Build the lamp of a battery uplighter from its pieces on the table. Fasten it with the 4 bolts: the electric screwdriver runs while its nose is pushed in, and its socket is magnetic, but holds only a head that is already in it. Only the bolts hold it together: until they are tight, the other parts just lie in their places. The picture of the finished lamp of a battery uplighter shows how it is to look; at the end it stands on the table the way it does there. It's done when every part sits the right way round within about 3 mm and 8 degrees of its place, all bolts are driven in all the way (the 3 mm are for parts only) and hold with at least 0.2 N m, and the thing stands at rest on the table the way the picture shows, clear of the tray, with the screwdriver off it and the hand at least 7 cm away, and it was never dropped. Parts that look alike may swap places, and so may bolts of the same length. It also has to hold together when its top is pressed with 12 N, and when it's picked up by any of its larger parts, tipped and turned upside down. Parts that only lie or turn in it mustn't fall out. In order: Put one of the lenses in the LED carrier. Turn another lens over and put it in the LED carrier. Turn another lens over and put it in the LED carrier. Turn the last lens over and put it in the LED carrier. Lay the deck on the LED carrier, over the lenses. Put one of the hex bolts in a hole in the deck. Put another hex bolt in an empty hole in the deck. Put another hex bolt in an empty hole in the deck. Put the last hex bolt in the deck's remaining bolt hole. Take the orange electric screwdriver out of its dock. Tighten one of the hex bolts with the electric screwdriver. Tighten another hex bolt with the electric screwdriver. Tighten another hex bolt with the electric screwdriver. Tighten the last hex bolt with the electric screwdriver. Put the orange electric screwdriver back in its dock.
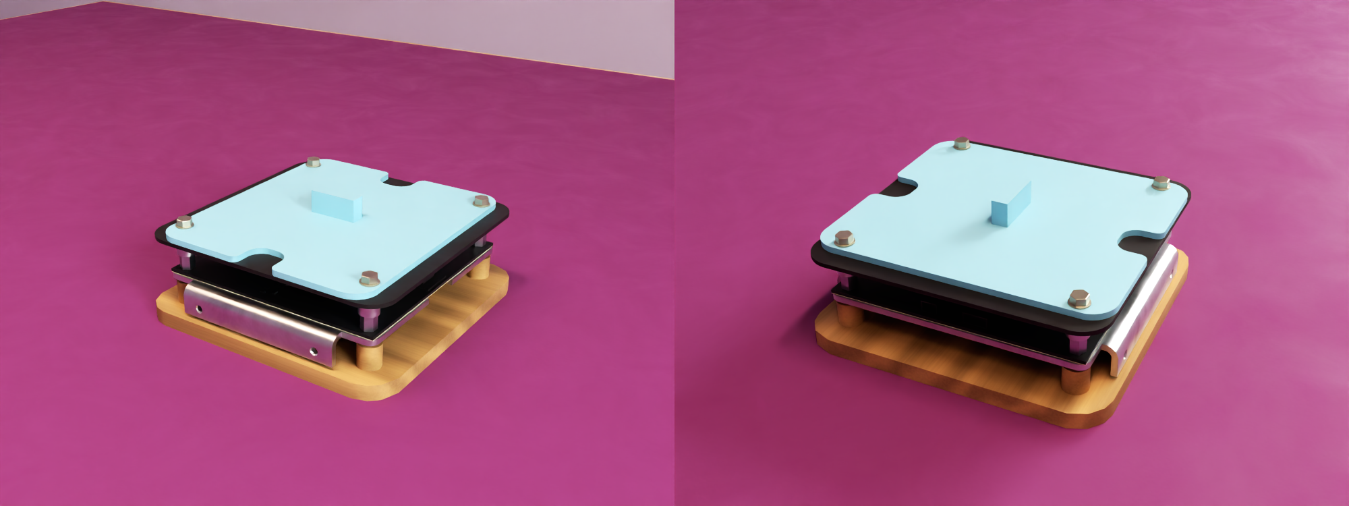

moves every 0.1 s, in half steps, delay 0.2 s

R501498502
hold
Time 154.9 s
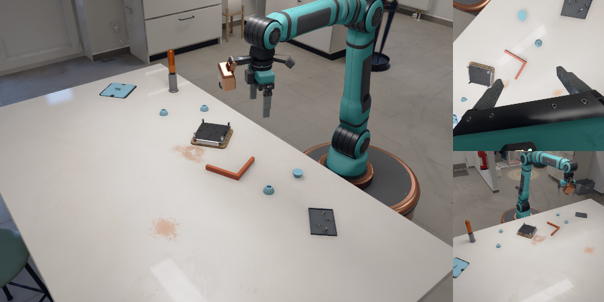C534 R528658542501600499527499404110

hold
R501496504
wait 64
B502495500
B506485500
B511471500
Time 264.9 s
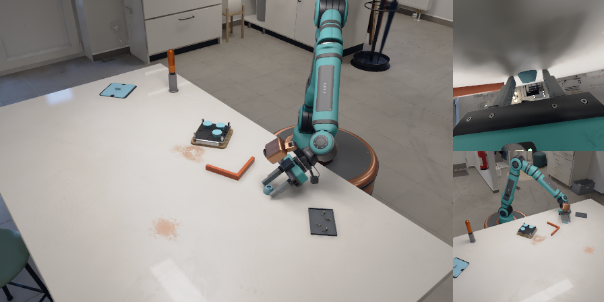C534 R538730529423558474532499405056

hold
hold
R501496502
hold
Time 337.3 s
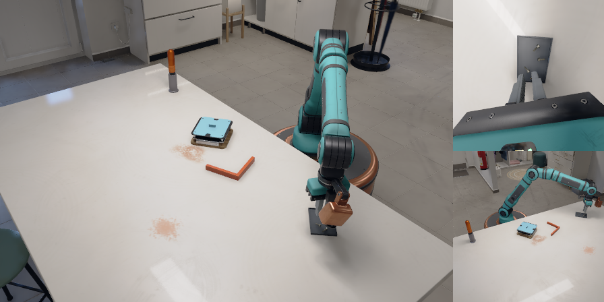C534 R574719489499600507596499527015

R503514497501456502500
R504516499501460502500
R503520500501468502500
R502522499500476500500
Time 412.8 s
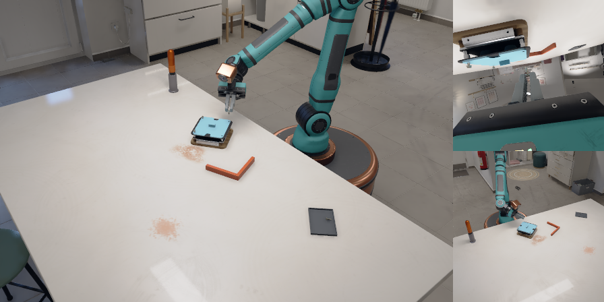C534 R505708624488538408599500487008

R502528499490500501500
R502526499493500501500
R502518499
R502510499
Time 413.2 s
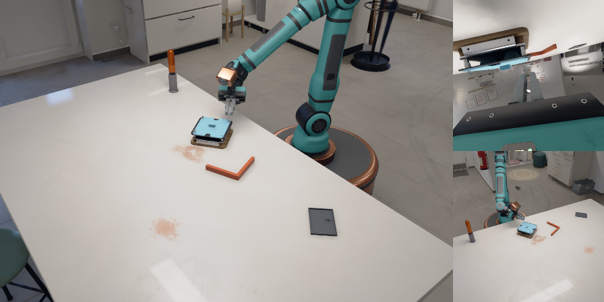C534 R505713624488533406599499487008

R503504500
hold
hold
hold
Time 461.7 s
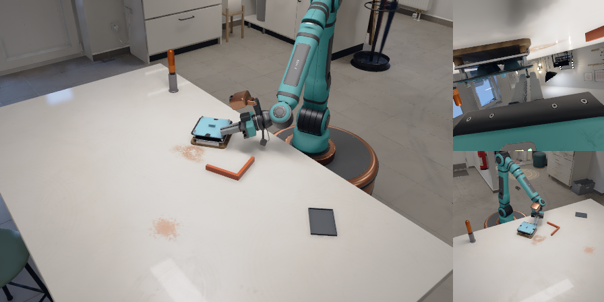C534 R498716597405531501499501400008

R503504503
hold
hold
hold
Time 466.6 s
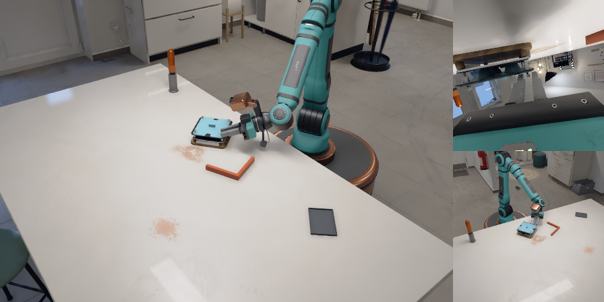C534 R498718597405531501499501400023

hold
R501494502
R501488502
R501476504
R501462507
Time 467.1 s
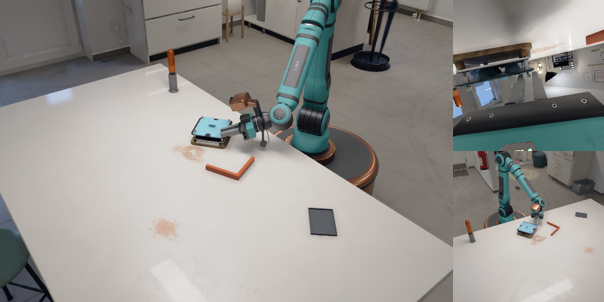C534 R498717597405531501499501400016

R496448517499500496500
R489438530498502491538
R477432554500504484500
R466434574500504479500
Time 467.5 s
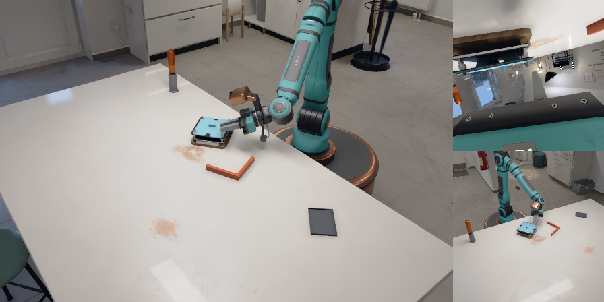C534 R497709600406533501499500400019

R455438589499504474500
R451444597498504470500
R448450602498506470500
R448456605497506469500
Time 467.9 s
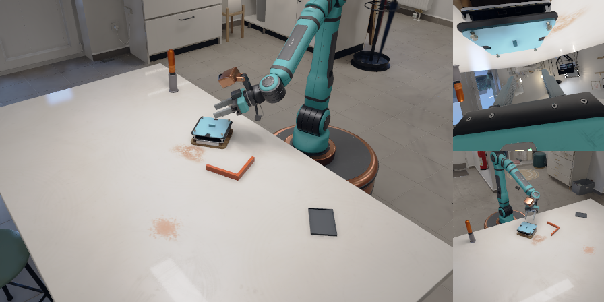C534 R489697616413549503496500400054

R448460608497506469500
R448460608497506469500
R446458609498506470500
R447458611500506469500
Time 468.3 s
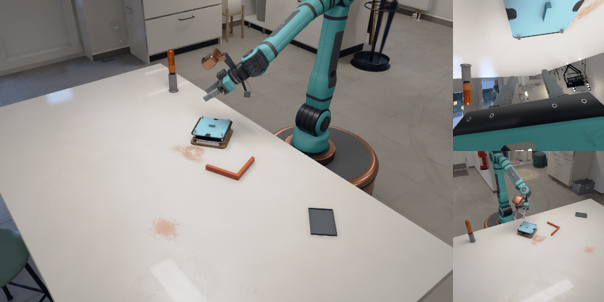C534 R479690635425566505493499400054

R446460612498506467500
R449462612498508467500
R450466611497508469500
R455468610497508469500
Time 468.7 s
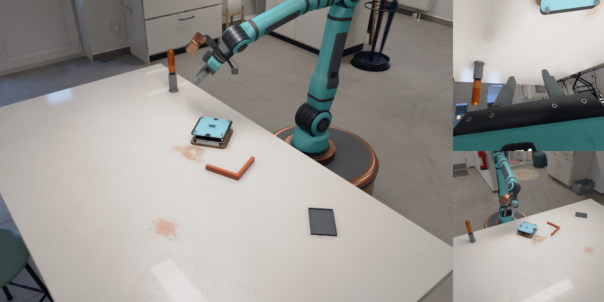C534 R470684653438578506490499401054

R453468611497506469500
R449470612497506469500
R449470612497506466500
R447474611497506466500
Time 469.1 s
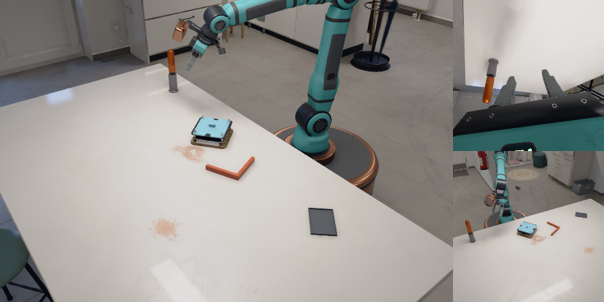C534 R462678672454589505486498401054

R446476609495506467500
R445478611495508467500
R446480612495508467500
R447482611495506467500
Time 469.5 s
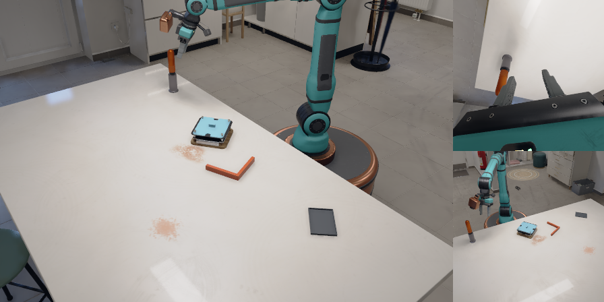C534 R452674692474596503482498402054

R452492604497506469500
R457502592497506471500
R469514571497504479500
R481520548498502486500
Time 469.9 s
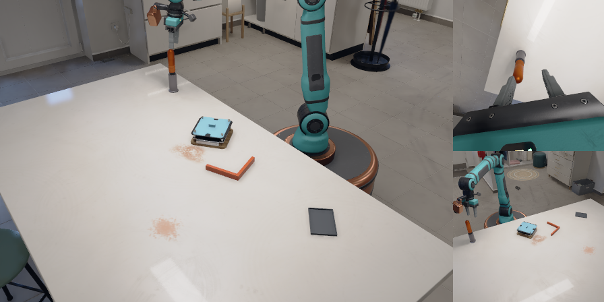C534 R442672713495600499478498403054

R491518523
R498514507
hold
hold
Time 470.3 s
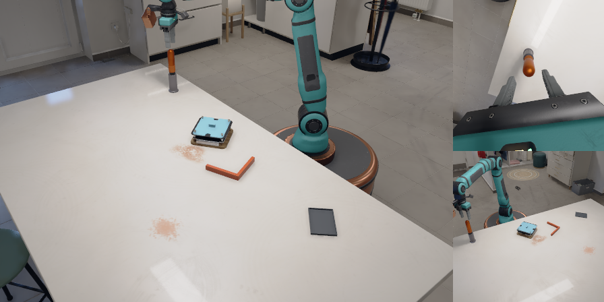C534 R440675717499600499477498403054

R502498499
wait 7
R502500499
R502506499
R500522497
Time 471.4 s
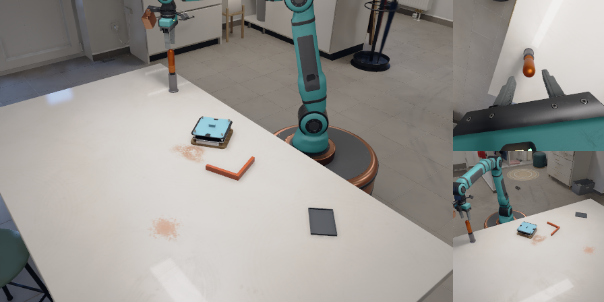C534 R439676717499600499477499403054

R502542496
R502562496
R503576497
R502578499
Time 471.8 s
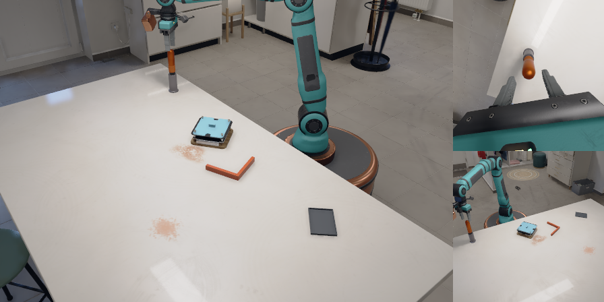C534 R439681717499600499477499403054

R503574500
R503558500
R504538499
R502518499500500500500
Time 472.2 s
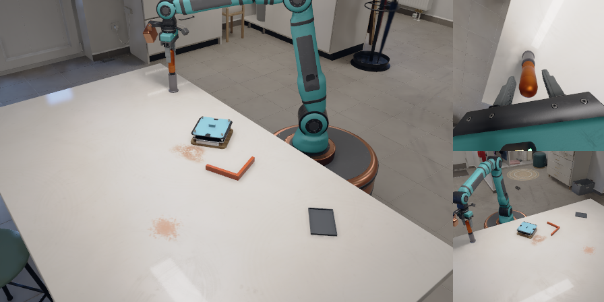C534 R439695717499600499477499403054

hold
R502500499
hold
hold
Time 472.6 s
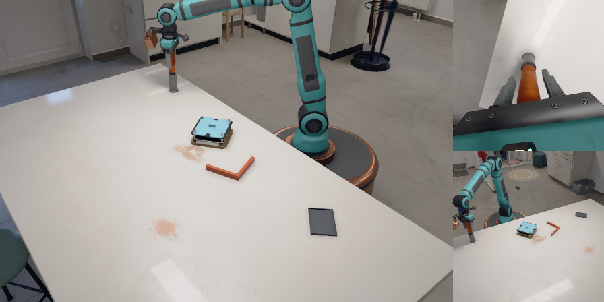C534 R439699717499600499477499403054

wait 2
R502500499
R502502499
R502504499
R502502499
R502502499
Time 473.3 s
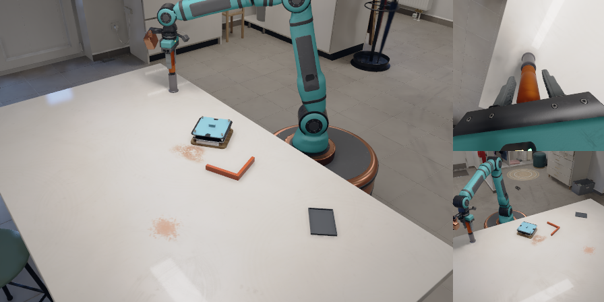C534 R439700717499600499477499403054

R503504500
R503504500
R503504500
R502498499
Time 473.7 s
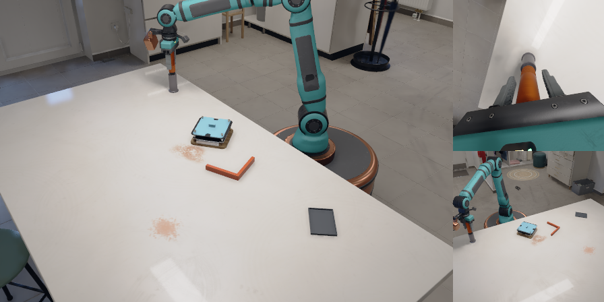C534 R439701717499600499477499403054

hold
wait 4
R503498500500500500460
R503498500500500500460
R502498499500500500460
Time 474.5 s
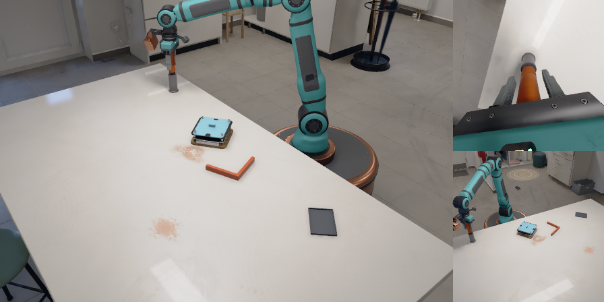C534 R439701717499600499477499403054

R503498500500500500469
hold
hold
hold
hold
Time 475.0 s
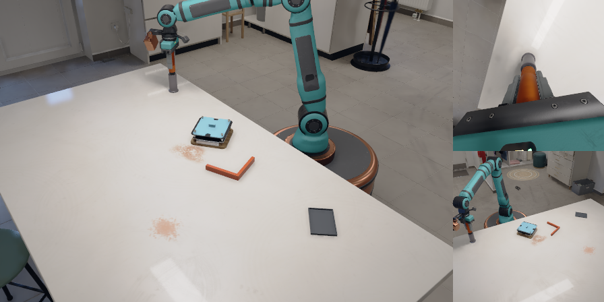C534 R439701717499600498477498403031

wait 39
R502496499
R502490499
R502480499
R502466499
R502448499
R502430499
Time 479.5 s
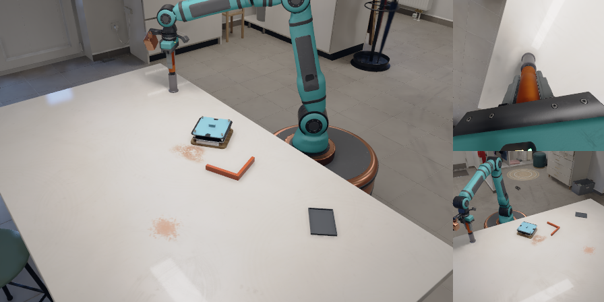C534 R439699717500600499477499403031

R503416497
R506406495
R511406482
R518412469
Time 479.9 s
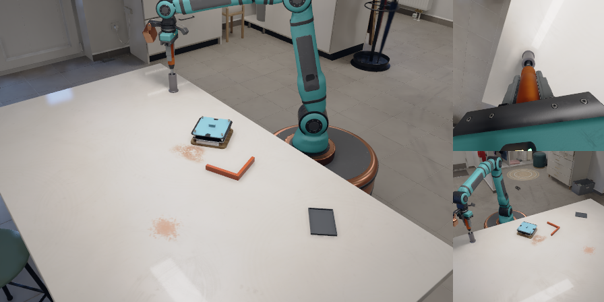C534 R439688717500600499477499403031

R527428445
R537446423
R546466403
R549480392
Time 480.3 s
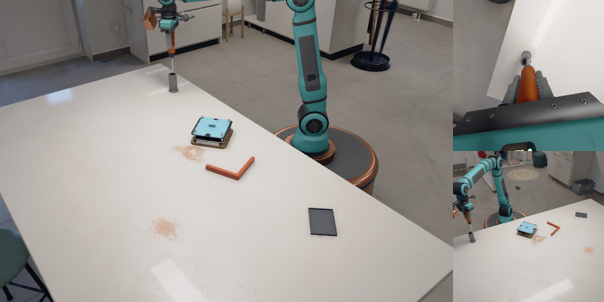C534 R442674711500600499477499403031

R551490388
R551498388
R551502388
R553504389
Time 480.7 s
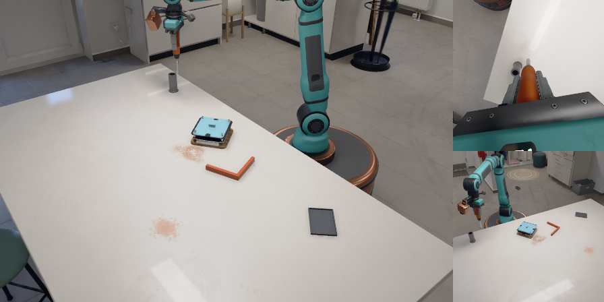C534 R450671692499600499477499403031

R551504388
R553504386
R553506386
R553510386
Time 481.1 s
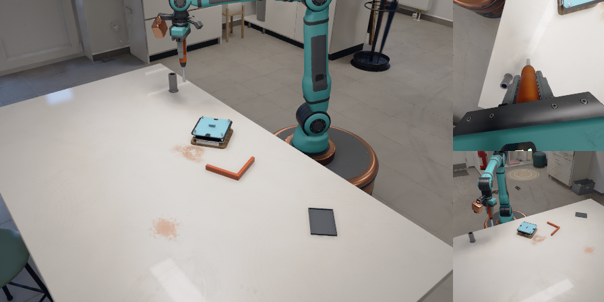C534 R459672672499600499477499403031

R551514388
R551516388
R549522392
R549526395
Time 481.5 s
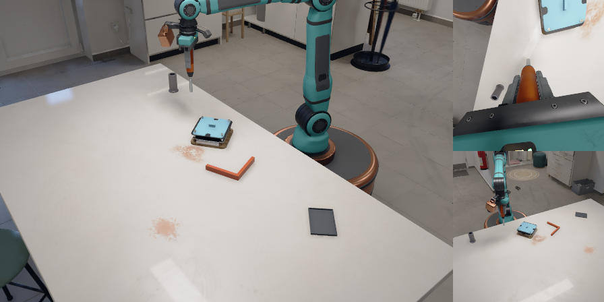C534 R469675649499600499477499403031

R543530405
R537530421
R527526445
R517518467
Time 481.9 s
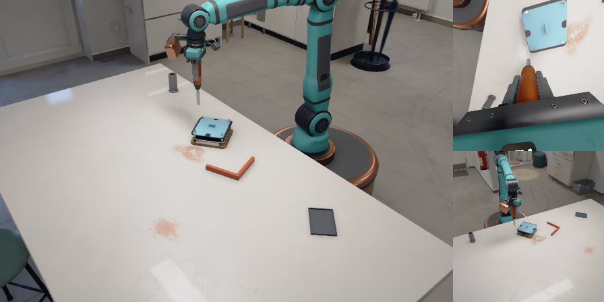C534 R477680631499600499477499403031

R510510487
R505504496
hold
hold
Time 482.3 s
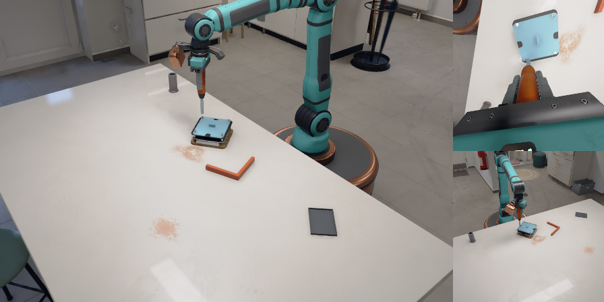C534 R479683627500600499477499403031

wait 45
R501496504
R501498507
R501502510
R500504513
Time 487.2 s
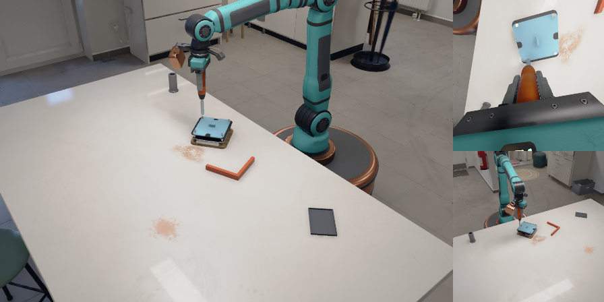C534 R479684627500600499477499403031

R500504513
R500502513
R499502511
R501504510
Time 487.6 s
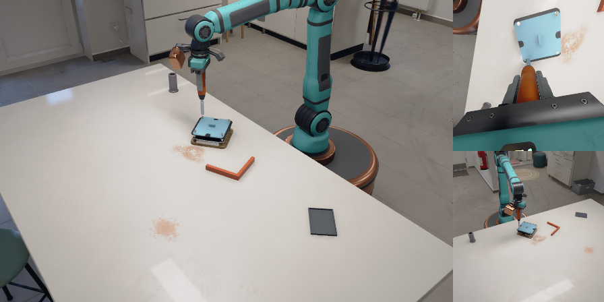C534 R479685629500600499477499403031

R501504507
R501504504
R500504503
R501504502
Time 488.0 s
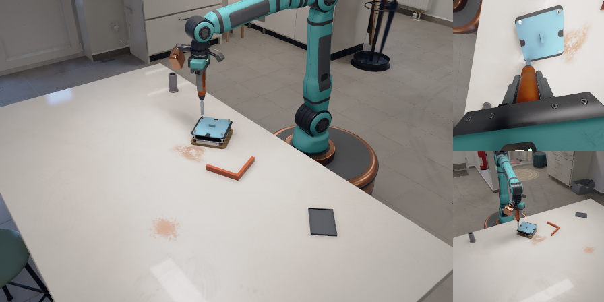C534 R479686630500600499477499403031

R501504502
R503502503
R501502502
R501502502
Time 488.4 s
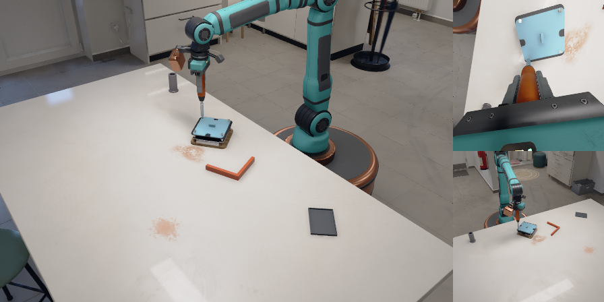C534 R479688630500600499477499403031

R501496502
hold
hold
hold
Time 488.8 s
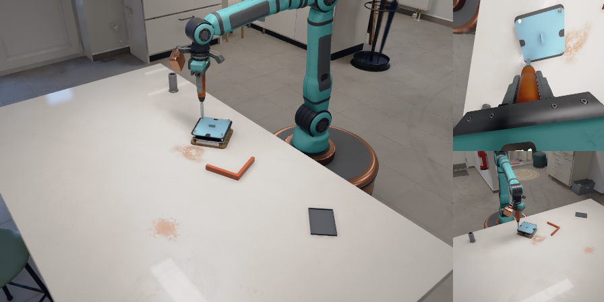C534 R479688630500600498477498403031

hold
hold
R503502500
R503508500
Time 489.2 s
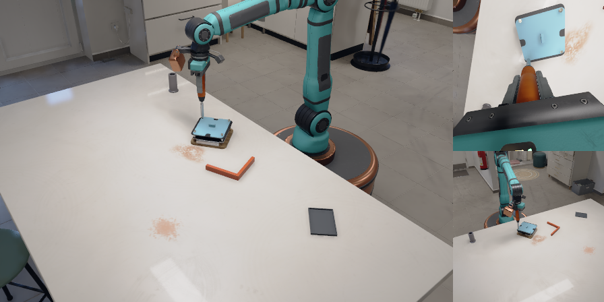C534 R479688631500600499477499403031

R503510500
hold
R504506502
hold
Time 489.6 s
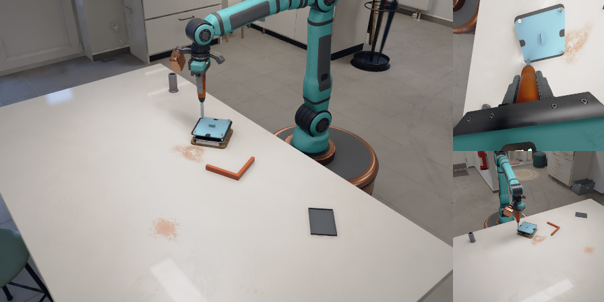C534 R479689630499600498477498403031

R505504503
R504504505
R501504504
R500504503
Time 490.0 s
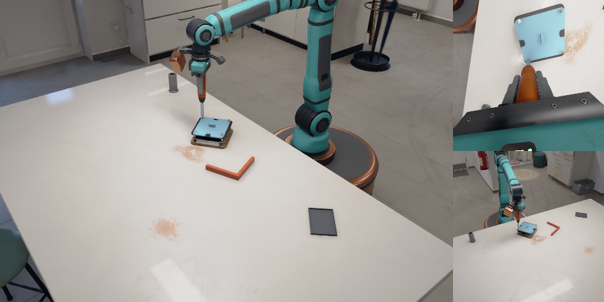C534 R479689630498600498477498403031

R498504501
R500504500
R503504500
hold
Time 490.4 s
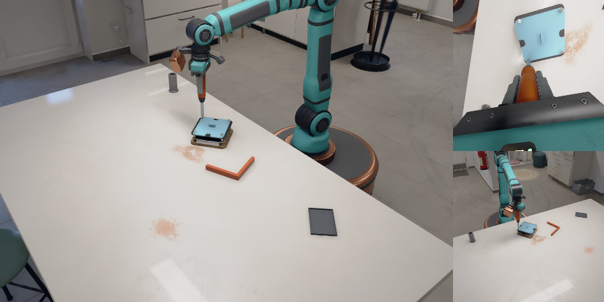C534 R479689630499600498477498403031

R504506502
R503508503
hold
hold
